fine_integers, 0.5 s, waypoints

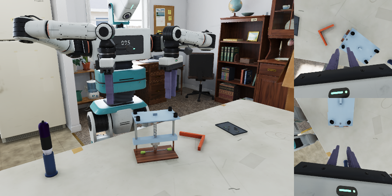R 430 -180 278, 0 0 -100, 93 -37 0, 30. L 443 90 264, 0 -1 -100, 48 -88 1, 30. Base. Camera 1258 -416 542, -86 41 -29, 44 90 -2
43012,-17976,27796,-25922,-17671,-19,2997,44340,8968,26401,30389,7692,-35,3021,0,0,0

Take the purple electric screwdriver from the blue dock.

42958,-17940,27759,-25942,-17682,64,2997,44299,8924,27883,30468,7606,-33,3021,-6,-1,-1
